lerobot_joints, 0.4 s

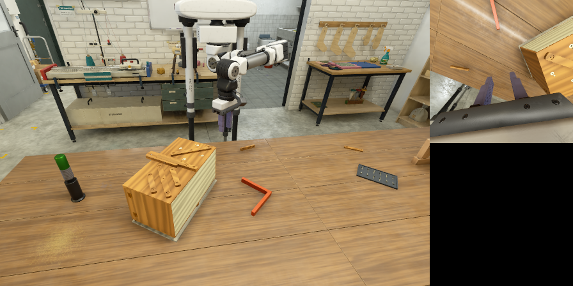R joints -46 105 91 102 -104 -86 -96, 742 -54 972, 1 0 -100, 65 -76 1, 36. Torso joints 635. Base. Camera 1489 -221 1380, -83 14 -54, 16 99 2
{"j1.pos": -45.5, "j2.pos": 105.2, "j3.pos": 90.7, "j4.pos": 101.6, "j5.pos": -104.3, "j6.pos": -85.9, "j7.pos": -96.3, "grip.pos": 33, "t1.pos": 634.9, "forward.pos": 0.0, "left.pos": 0.0, "turn_left.pos": 0.0}

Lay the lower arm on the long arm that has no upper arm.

{"j1.pos": -59.7, "j2.pos": 100.0, "j3.pos": 90.1, "j4.pos": 113.2, "j5.pos": -98.9, "j6.pos": -86.1, "j7.pos": -50.9, "grip.pos": 33, "t1.pos": 637.6, "forward.pos": 0.0, "left.pos": 0.0, "turn_left.pos": 0.0}
